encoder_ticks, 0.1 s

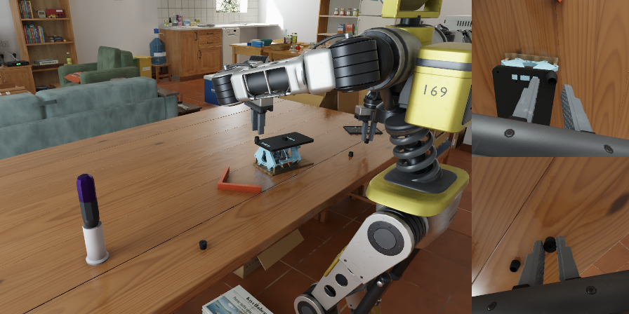R joints 89 93 -122 118 -106 61 67, 277 -413 54, 0 2 -100, -63 -78 -2, 17. L joints 74 12 -81 79 -106 91 -44, 474 0 135, 1 -4 -100, 94 -33 2, 31. Torso joints 422. Base. Camera -296 889 520, 65 -66 -38, -71 -70 1
3061,3112,661,3389,846,2740,2810,17,2887,2179,1131,2943,841,3079,1549,31,422,0,0,2048

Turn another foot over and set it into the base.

3081,3102,703,3431,903,2782,2791,12,2873,2238,1172,3016,866,3049,1567,31,422,0,0,2048
